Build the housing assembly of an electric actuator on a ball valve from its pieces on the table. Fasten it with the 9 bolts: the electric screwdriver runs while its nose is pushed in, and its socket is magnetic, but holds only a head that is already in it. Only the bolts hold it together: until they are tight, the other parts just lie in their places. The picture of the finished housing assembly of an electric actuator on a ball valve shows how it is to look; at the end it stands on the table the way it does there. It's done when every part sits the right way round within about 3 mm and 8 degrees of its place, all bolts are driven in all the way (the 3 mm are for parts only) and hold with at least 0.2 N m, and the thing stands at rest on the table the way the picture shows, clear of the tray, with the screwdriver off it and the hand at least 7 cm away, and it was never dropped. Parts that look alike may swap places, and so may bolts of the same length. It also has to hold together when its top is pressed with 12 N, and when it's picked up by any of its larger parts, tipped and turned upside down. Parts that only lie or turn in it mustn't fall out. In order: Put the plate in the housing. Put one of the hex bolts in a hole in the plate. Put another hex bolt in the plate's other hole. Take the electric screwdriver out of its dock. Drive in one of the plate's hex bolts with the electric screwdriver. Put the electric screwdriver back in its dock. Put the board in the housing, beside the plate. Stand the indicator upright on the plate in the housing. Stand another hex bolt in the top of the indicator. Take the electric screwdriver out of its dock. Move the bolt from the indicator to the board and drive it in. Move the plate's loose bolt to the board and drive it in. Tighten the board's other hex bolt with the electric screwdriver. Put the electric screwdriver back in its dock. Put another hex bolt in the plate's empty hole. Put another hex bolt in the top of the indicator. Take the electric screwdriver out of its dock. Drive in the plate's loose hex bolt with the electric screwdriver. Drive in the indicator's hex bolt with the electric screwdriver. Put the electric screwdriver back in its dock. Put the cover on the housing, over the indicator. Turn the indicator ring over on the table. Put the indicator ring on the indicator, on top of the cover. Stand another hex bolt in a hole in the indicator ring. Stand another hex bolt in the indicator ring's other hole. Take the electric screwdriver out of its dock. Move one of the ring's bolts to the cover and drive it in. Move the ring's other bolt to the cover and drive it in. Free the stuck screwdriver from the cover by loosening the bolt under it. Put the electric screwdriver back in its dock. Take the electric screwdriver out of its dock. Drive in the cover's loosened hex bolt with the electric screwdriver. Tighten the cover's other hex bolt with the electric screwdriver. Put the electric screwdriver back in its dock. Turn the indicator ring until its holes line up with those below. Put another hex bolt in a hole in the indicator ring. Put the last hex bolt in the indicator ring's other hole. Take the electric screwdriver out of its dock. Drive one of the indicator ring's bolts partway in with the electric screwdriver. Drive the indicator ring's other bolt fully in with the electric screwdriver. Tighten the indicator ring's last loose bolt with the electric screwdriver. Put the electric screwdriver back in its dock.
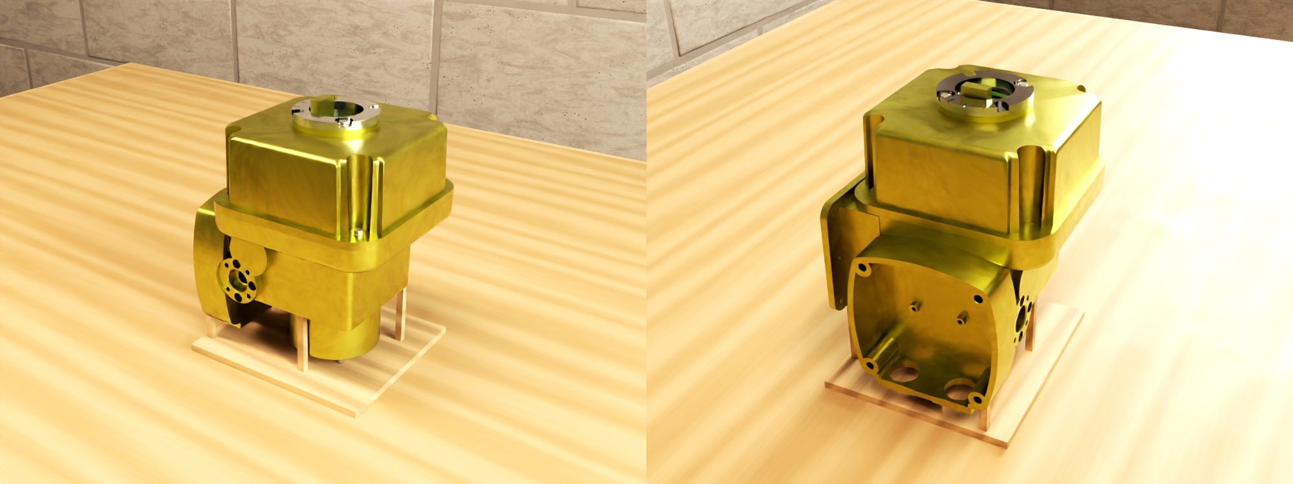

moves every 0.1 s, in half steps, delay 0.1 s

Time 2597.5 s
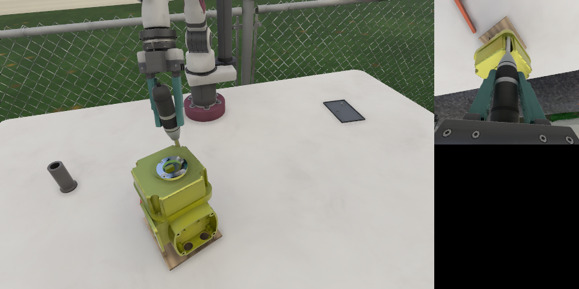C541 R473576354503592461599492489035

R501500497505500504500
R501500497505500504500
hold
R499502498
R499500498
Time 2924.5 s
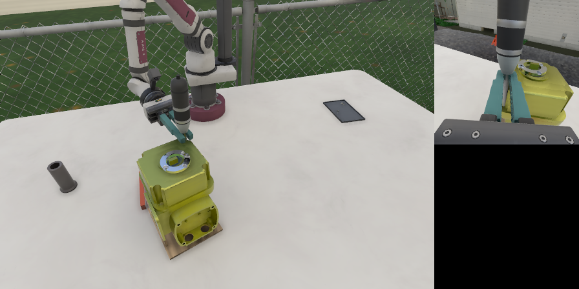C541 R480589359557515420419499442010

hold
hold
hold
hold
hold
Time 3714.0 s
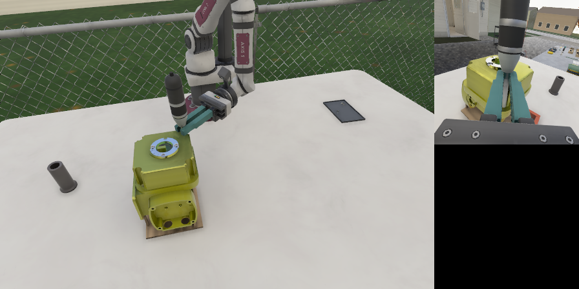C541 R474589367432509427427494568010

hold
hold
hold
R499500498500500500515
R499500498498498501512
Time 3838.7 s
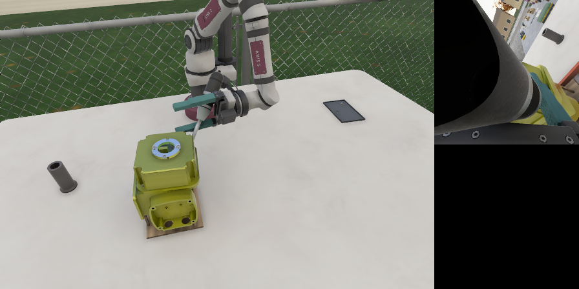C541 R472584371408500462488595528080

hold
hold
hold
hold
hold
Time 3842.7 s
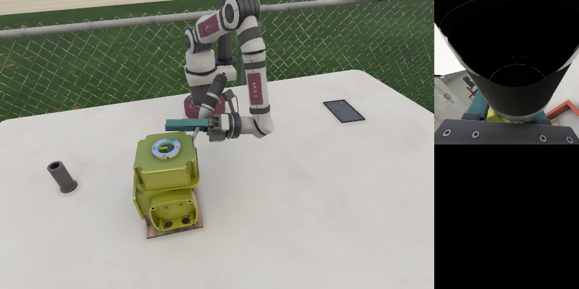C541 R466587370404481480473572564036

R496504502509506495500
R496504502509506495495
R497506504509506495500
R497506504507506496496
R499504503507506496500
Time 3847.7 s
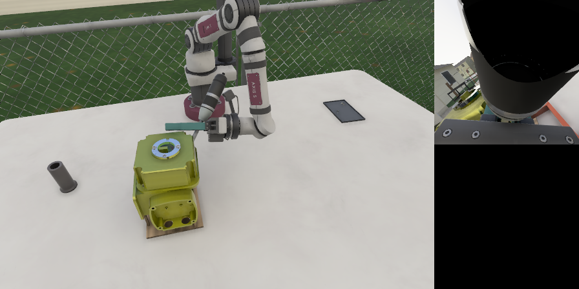C541 R465591374402488488483563576009

hold
hold
hold
hold
hold
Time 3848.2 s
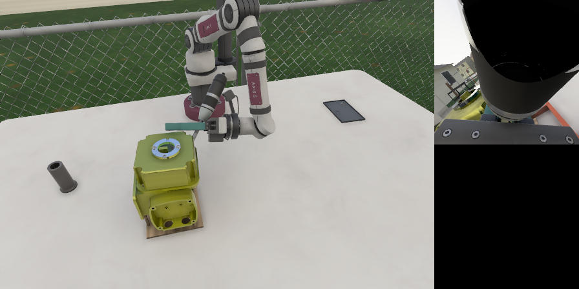C541 R465591374402488488483563576009

hold
hold
hold
hold
hold
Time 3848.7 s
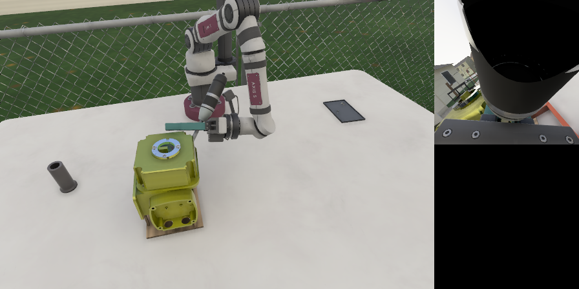C541 R465591374402488488483563576009

hold
hold
hold
hold
hold
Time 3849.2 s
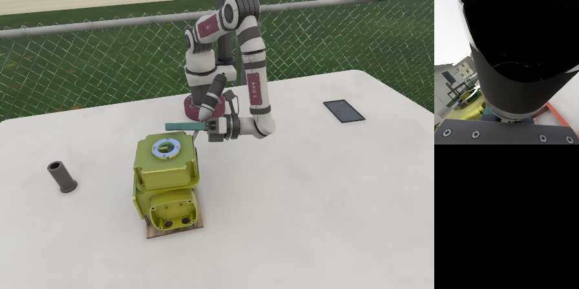C541 R465591374402488488483563576009

hold
hold
hold
hold
hold
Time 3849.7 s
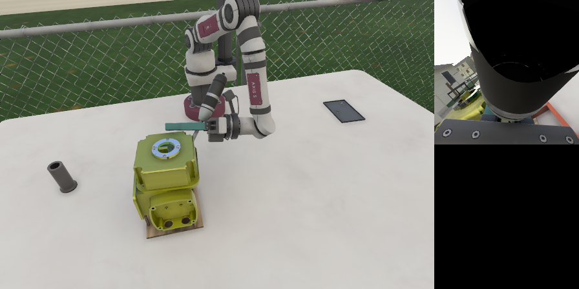C541 R465591374402488488483563576009

hold
hold
hold
hold
R500498500
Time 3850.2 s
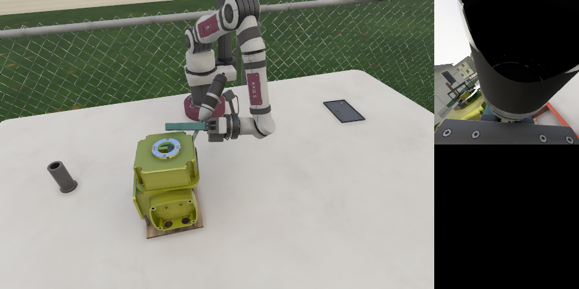C541 R465591374402488488483563576009

R502496499
R502496499
R500496500
R500494500
R500492500
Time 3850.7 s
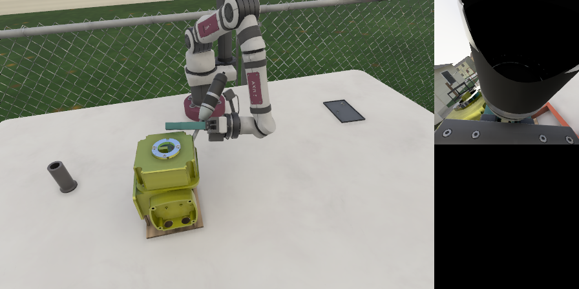C541 R465590374402488487483563576009

R500492500
R500492500
R499494498
R499494498
R500494500
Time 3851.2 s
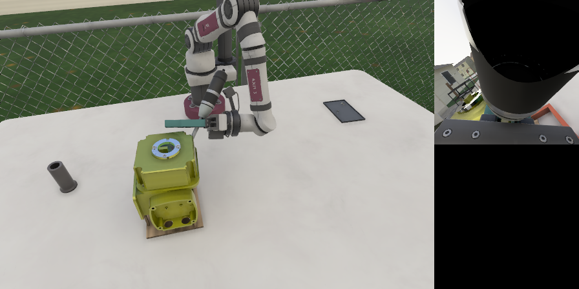C541 R465588374402488488483563576009

R500492500501500497500
R500492500
R500494500
R500496500
R500496500
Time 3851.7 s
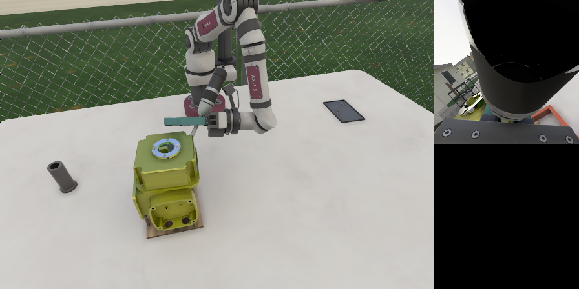C541 R465587374401488487483563576009

hold
hold
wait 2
R500500500503500496500
hold
R501498502
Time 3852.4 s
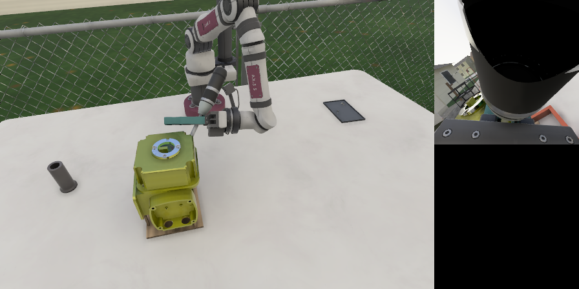C541 R465587374401489487483563576009

R503494505
R504492507
R505492509
R505492509
R505492509
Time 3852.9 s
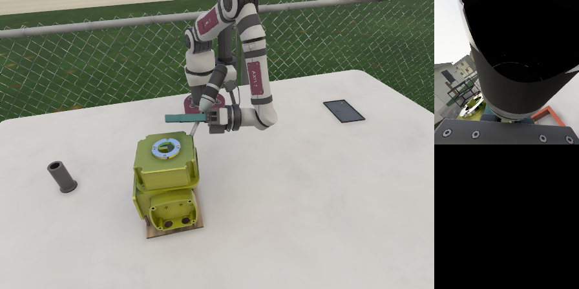C541 R466585375401489487483563576009

R507492508
R507490508
R506490506
R504492507
R503496505
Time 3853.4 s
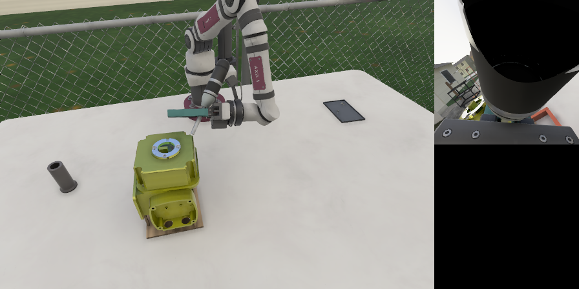C541 R467583377401489487483563576009

R502498504
hold
hold
hold
hold
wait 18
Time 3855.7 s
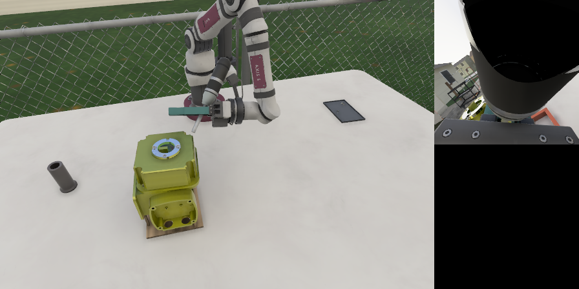C541 R468583378401489487483563576009

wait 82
R500498500
R501494502
R503488505
R502478508
R496472509504502498500
R475470509511502494500
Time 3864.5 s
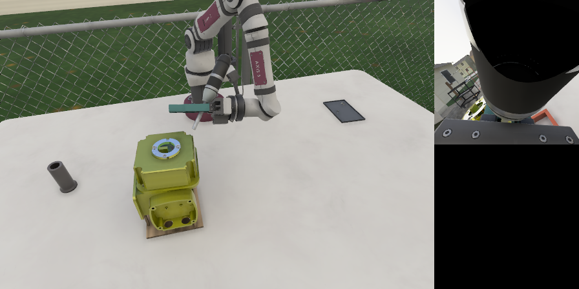C541 R468579379401490487483562576009

R453472505516504491500
R427484499522506490500
R408496493526506488500
R395508491528504485500
R395516491527504483500
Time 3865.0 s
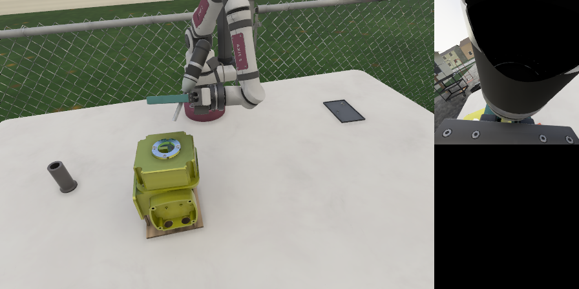C541 R450575379400499490491549587009

R392524490525504484500
R394526489524502485500
R394528489523500483500
R394530489522500481500
R397532490520498482500
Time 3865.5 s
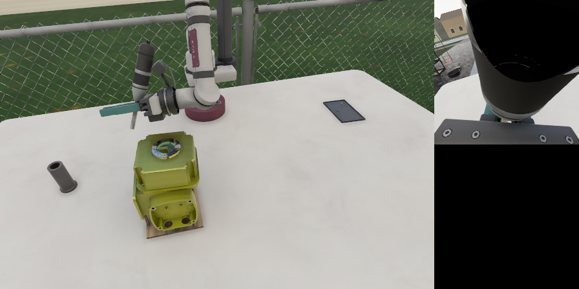C541 R422582376401515495500530596009

R400534492518498483500
R402536492518498483500
R402538492516496484500
R399536491514494483500
R395536491514494483500
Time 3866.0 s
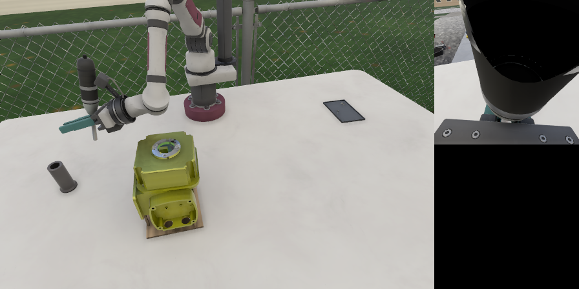C541 R395591374404529498502513599009

R396534488512496484500
R399536489511494487500
R412534489509494488500
R428532489506494490500
R451530493503494494500
